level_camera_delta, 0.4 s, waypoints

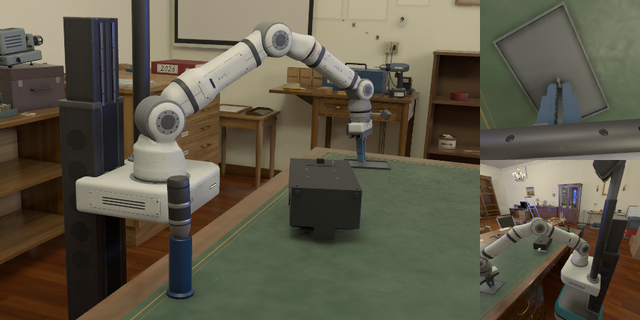R 411 438 1877, 9 99 -5, -47 0 -88, 6. Base. Camera 461, 1 24 97, 100 -3 0

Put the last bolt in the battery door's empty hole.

R437442380535541503494 B500500500
